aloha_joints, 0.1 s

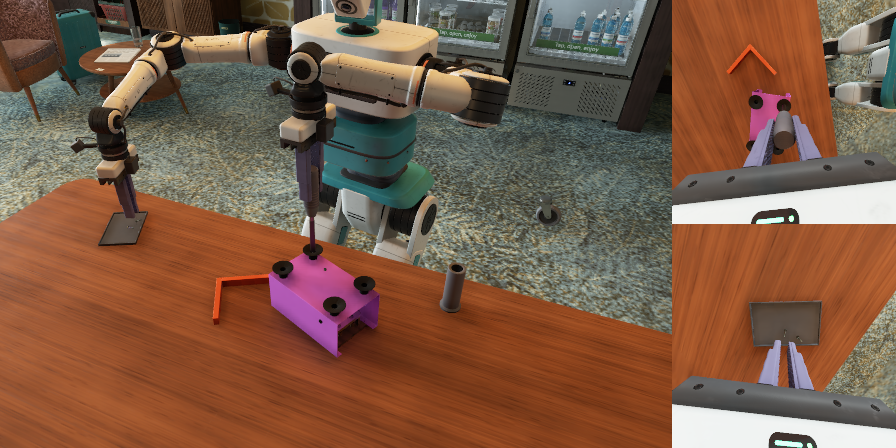R joints 86 63 -102 82 -89 75 80, 487 -433 61, 0 1 -100, -88 -47 0, 13. L joints 109 32 -90 103 -72 96 -13, 417 110 280, 0 0 -100, -100 -9 0, 32. Torso joints 348. Base. Camera 1131 640 837, -68 -44 -59, -55 83 0
[1.902, 0.554, -1.569, 1.802, -1.255, 1.680, -0.221, 0.25, 1.507, 1.103, -1.777, 1.426, -1.556, 1.306, 1.401, 0.10, 0.348, 0.000, 0.000, 0.000]

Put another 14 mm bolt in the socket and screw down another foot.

[1.903, 0.552, -1.568, 1.807, -1.254, 1.679, -0.214, 0.17, 1.507, 1.104, -1.777, 1.427, -1.556, 1.306, 1.401, 0.10, 0.348, 0.000, 0.000, 0.000]
